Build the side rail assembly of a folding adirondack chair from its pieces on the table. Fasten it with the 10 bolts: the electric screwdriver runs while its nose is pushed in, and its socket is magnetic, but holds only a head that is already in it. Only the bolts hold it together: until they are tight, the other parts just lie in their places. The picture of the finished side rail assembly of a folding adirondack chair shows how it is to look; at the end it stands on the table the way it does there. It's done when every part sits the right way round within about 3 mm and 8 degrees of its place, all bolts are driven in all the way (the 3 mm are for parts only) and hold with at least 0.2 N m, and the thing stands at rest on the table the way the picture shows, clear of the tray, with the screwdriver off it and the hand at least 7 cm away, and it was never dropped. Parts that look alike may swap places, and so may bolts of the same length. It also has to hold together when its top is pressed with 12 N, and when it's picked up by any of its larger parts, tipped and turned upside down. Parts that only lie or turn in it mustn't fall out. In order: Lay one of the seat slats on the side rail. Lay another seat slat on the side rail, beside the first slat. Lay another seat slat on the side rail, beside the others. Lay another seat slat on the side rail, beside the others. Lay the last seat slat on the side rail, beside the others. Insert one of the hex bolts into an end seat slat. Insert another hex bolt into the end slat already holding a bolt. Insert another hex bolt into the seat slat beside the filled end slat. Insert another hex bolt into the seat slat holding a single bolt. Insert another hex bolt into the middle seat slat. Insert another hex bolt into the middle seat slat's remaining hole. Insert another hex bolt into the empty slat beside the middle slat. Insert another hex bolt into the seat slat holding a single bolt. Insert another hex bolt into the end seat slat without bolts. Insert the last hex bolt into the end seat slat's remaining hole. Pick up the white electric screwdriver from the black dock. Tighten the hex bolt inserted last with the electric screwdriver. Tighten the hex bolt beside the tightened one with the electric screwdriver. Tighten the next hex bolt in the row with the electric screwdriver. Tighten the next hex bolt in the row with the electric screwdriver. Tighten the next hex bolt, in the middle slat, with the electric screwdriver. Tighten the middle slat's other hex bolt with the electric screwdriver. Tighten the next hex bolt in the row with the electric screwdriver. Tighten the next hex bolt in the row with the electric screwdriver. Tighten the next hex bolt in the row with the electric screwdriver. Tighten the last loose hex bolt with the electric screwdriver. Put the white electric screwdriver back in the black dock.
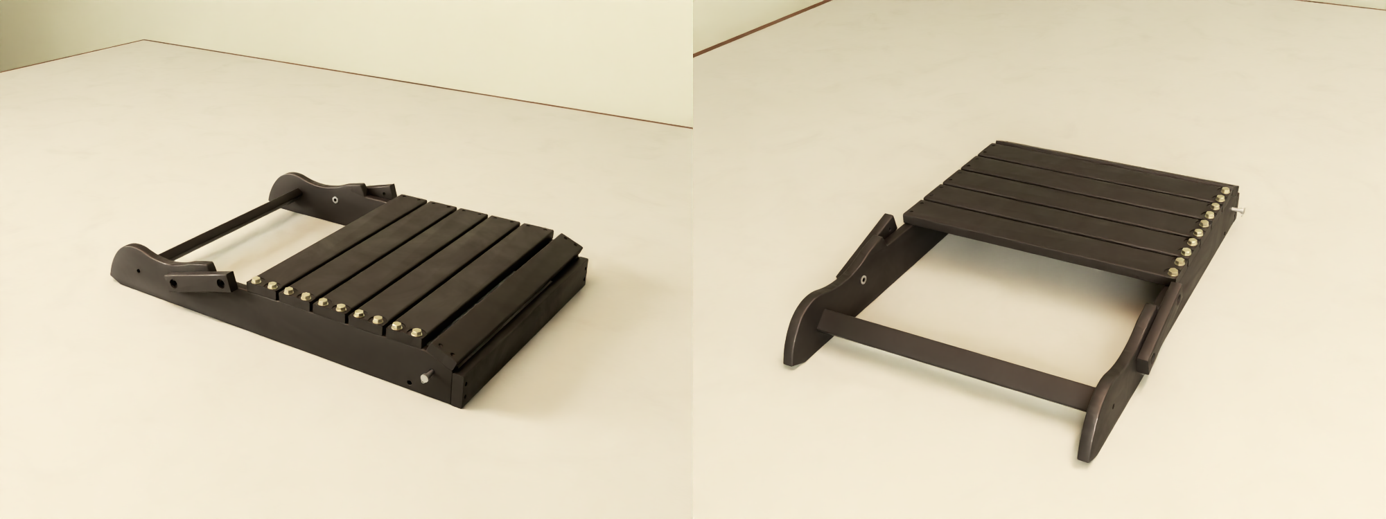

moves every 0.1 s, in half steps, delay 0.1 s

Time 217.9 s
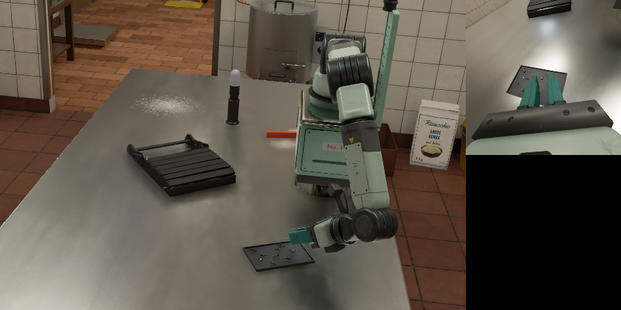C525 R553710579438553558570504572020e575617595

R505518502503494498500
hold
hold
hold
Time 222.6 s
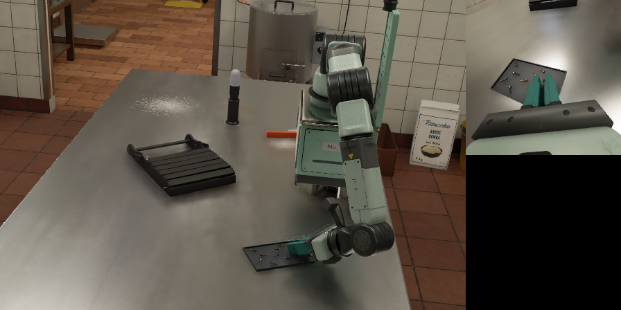C525 R551719583436551557567500575008e574623595

R500502500500500500497
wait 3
R500500500
R500496500
R500492500
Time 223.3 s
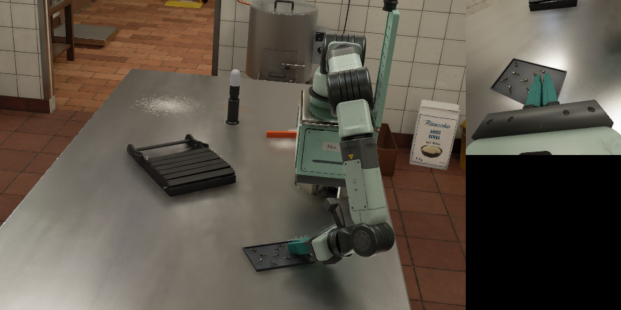C525 R551719583436551557567500575006e575623595

R500490500
hold
hold
hold
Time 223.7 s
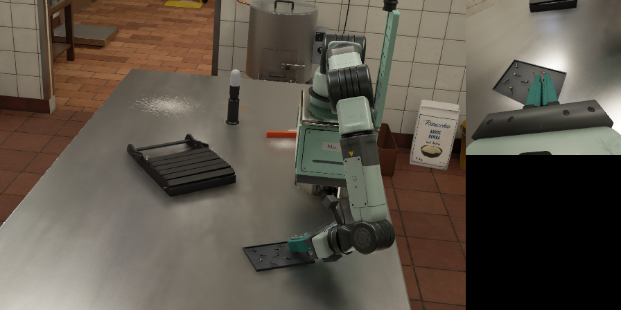C525 R551718583436551557567500575006e574621595

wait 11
R498496501
R495486503498504501500
R484474504492510502500
R469460506486518503500
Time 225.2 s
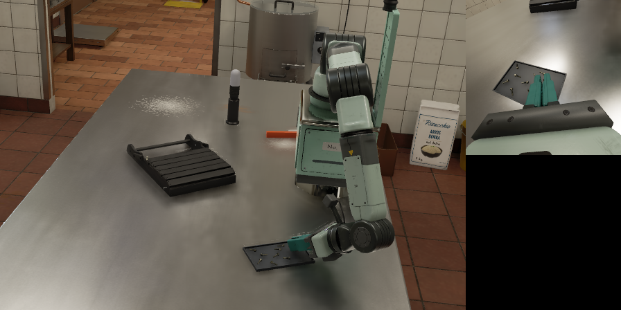C525 R550716583436551558567501574006e574620595

R453452510480528509500
R435450516471540514500
R422454521467550519500
R415460525465554520500
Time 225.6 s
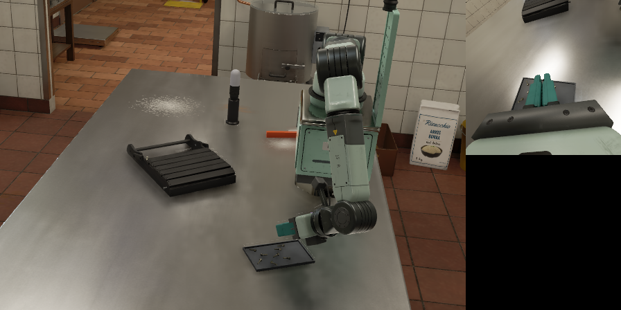C525 R541707585444556561580515559006e566609598

R413466529466556521500
R411468534468560525500
R415472537469562527500
R416478543469560527500
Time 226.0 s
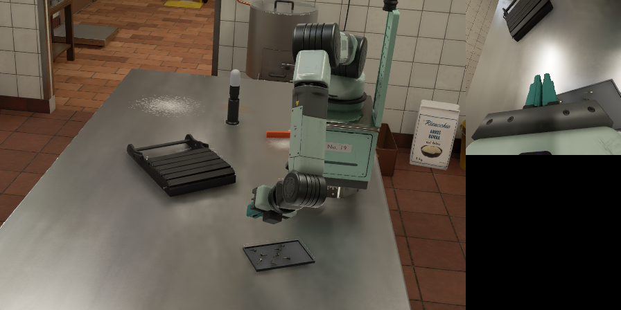C525 R523700592461564566591539516006e553599605

R413482549470562528500e440466543
R416484550471564530500
R418484551474566531500
R421486556476566530500
